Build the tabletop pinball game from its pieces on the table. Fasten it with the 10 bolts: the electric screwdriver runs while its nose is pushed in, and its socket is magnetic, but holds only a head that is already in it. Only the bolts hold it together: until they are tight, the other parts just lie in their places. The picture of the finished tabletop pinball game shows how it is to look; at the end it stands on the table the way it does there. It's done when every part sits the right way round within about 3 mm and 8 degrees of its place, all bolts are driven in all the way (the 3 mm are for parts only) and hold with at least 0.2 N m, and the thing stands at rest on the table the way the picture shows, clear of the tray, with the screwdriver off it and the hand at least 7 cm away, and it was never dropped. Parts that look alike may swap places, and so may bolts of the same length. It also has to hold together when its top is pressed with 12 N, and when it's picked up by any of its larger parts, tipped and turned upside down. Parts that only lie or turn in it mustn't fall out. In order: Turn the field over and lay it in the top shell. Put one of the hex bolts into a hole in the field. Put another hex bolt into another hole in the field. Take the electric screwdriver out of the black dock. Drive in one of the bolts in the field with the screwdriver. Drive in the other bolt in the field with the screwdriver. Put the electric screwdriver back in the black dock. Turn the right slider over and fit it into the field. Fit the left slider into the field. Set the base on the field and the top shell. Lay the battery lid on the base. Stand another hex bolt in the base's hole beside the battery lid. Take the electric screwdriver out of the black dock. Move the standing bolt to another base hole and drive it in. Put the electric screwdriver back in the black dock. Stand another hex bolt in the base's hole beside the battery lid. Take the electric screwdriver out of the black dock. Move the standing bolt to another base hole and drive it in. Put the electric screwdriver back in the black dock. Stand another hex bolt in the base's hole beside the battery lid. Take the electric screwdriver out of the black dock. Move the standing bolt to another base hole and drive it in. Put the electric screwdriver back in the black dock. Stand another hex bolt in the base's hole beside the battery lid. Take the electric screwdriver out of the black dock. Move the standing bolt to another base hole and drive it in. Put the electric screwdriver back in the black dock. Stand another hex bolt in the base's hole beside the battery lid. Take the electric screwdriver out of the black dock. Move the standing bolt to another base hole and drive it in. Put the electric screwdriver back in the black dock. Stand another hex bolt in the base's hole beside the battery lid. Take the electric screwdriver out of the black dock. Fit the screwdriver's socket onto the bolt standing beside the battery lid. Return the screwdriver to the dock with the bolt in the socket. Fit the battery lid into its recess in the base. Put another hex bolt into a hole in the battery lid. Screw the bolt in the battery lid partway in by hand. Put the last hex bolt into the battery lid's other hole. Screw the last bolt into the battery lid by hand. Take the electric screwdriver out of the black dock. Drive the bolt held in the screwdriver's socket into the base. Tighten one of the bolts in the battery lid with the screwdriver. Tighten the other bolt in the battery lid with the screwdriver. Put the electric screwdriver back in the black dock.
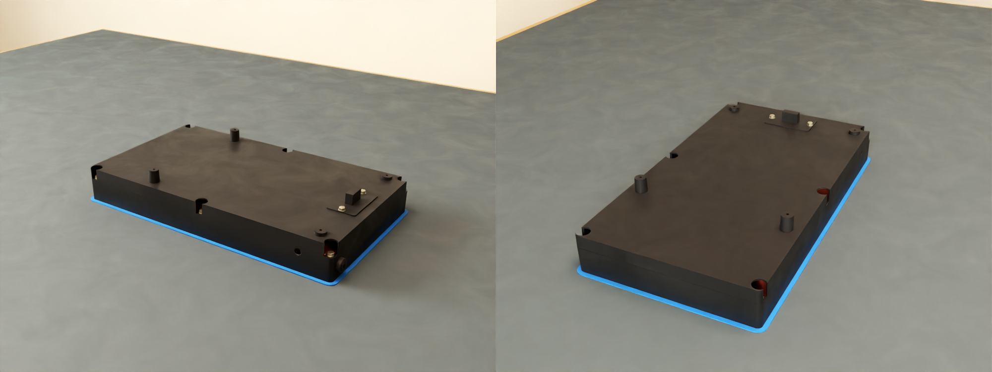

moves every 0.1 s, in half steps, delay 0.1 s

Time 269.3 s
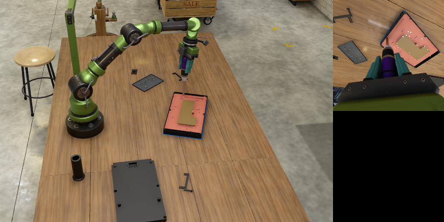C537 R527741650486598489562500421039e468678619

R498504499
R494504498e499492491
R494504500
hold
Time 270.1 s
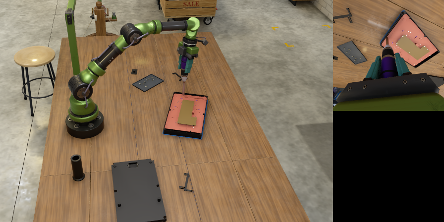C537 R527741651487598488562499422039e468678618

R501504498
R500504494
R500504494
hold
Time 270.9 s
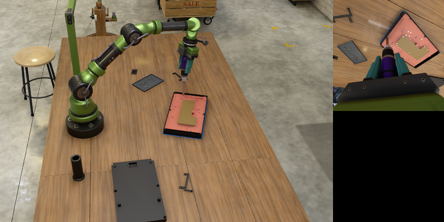C537 R527741650487599489563500422039e468678618

hold
hold
hold
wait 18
R502504501
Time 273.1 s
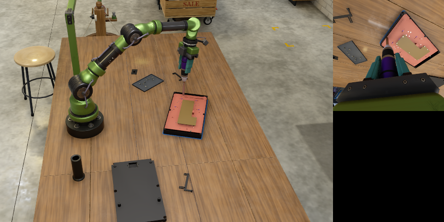C537 R527741650487599489562500422039e468678618

R501502503
R499500502
hold
R498500499
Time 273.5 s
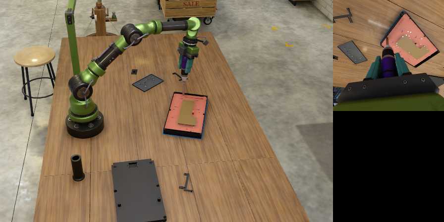C537 R527740651487598489562499422039e468679619

R501500498
hold
R502498501
hold
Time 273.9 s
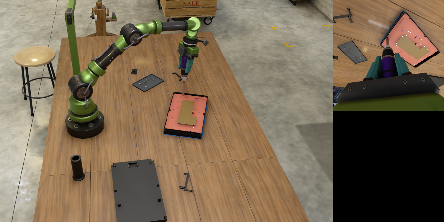C537 R527740650486599489562500421039e468678618

R499498502
R497496501
hold
R499496497
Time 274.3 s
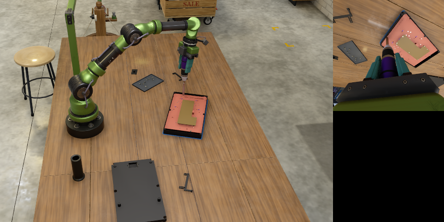C537 R527740651487599489562499421039e468678618

hold
R503494499
R501494503
hold
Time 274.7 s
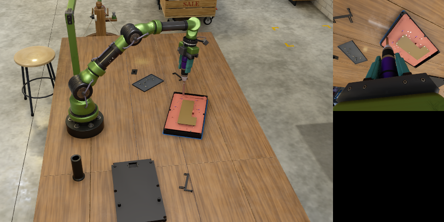C537 R527740650486599489562500421039e468678618

R497496501
hold
R498496499
R501496498
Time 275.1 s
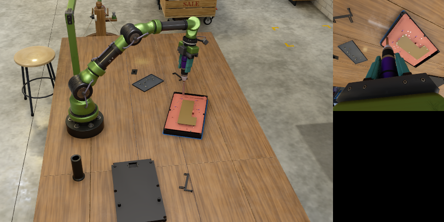C537 R527740651487599489562500421039e468678618

R503496499
R502496501
hold
R500494500
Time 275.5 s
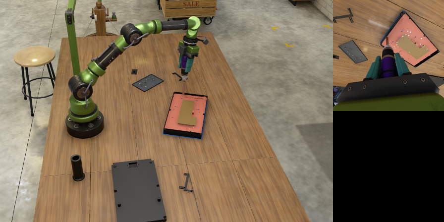C537 R527739651486599489562500421039e468678618

hold
hold
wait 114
R500496500
R499496496
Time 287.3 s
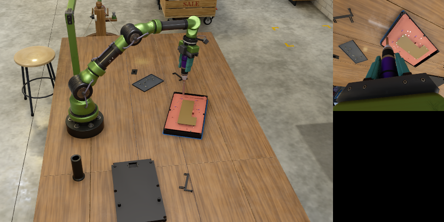C537 R527739650487599489562500421039e468678618

R497496489
R496498486
R498500487
R499504491
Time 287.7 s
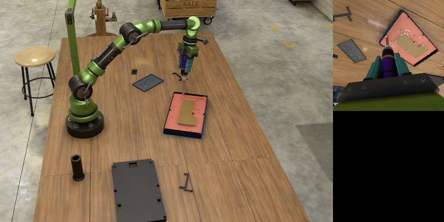C537 R527739648487599489562500421039e467677617

R499506496
R499506497
R500504500
hold
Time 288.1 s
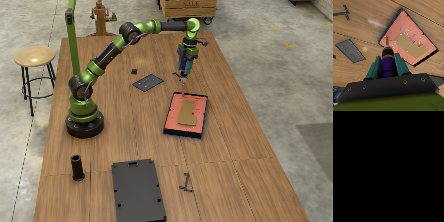C537 R527740647487599489562500421039e467676616

R500500500
hold
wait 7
R500494500
R500488500
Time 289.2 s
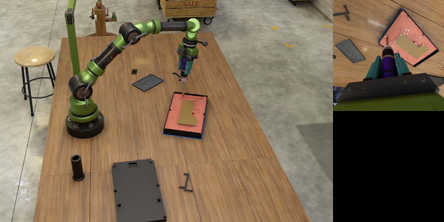C537 R527740647487599489562500421039e467676616

R500484500
R500486500
R502490507
R505494512
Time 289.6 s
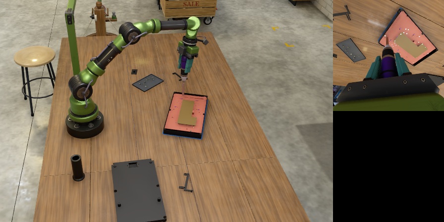C537 R527738647487599489562500421039e467676616

R503498516
R501500515
R501502509
R502502501
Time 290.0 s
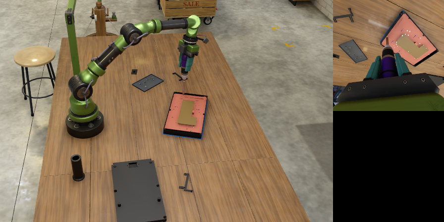C537 R527738650486599489562500421039e468678618

R500502500
hold
hold
hold
hold
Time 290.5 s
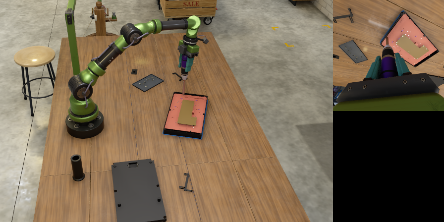C537 R527738650487599489562500421039e468678618

hold
hold
hold
hold
hold
hold
R500500500
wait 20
R500500500
hold
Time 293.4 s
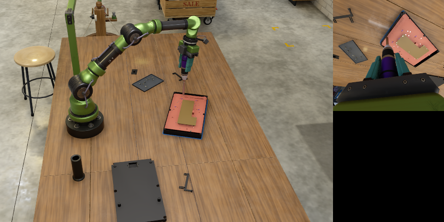C537 R527739650487599489562500421039e468678618

R500500500
hold
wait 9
R500500500
hold
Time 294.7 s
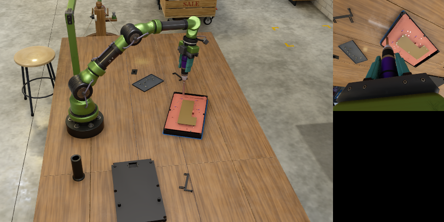C537 R527739650487599489562500421039e468678618

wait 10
R500500500
hold
hold
hold
